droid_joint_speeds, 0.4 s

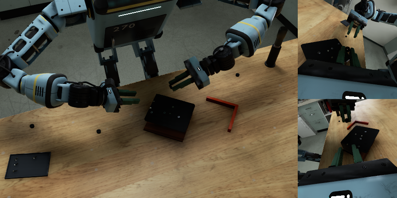R joints 81 62 -60 119 -58 46 -59, 431 -117 140, 0 91 -42, 100 0 1, 28. L joints 122 50 -109 117 -23 21 -68, 445 32 163, 0 -94 -35, -97 -8 22, 15. Torso joints 357. Camera 1156 -320 1022, -61 22 -77, 35 94 -1

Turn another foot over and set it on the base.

[0.40, 0.11, -0.25, 0.05, -0.68, 0.59, 0.59, 0.74, 1.01, -0.51, -0.95, -0.12, -0.03, 0.04, 1.03, 0.92, 0.003]
